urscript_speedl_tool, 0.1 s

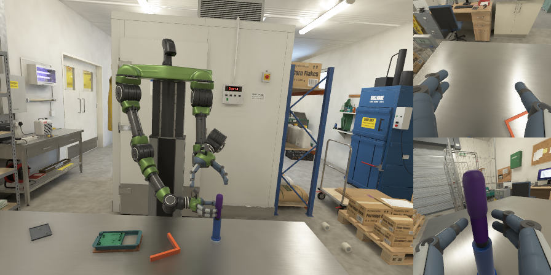R 79 522 1000, 88 0 -47, -47 3 -88, 41, tips 0 -34 145, 12 25 146, -12 25 146. L 29 320 839, 18 60 -78, -98 14 -12, 118, tips 0 68 145, 12 -67 146, -12 -67 147. Base. Camera 1433, 1 17 99, 100 -6 0

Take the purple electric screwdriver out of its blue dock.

speedl(in_tool([0.000, 0.000, 0.000, 0.00, 0.00, 0.00]), a=5) # right
rq_move(159) # right
set_thumb([0.000, 0.022, 0.005]) # right
set_index([0.000, 0.000, 0.000]) # right
set_middle([0.000, 0.000, 0.000]) # right
speedl(in_tool([0.000, 0.000, 0.000, 0.00, 0.00, 0.00]), a=5) # left
rq_move(17) # left
set_thumb([0.000, 0.000, 0.000]) # left
set_index([0.000, 0.000, 0.000]) # left
set_middle([0.000, 0.000, 0.000]) # left
set_base([0.000, 0.000, 0.00])
